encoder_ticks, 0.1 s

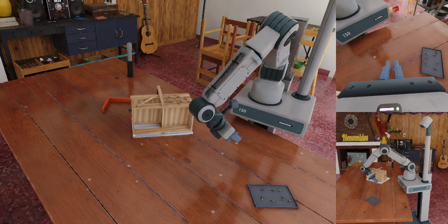R joints -8 49 -26 96 32 90 2, 464 -5 131, -59 44 -67, 60 80 0, 11. Torso joints 505. Base. Camera 1234 162 679, -73 -45 -52, -55 83 4
1961,2607,1747,3135,2414,3074,2075,11,505,0,0,2048

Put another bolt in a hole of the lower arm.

1946,2673,1793,3055,2453,3128,2125,11,505,0,0,2048
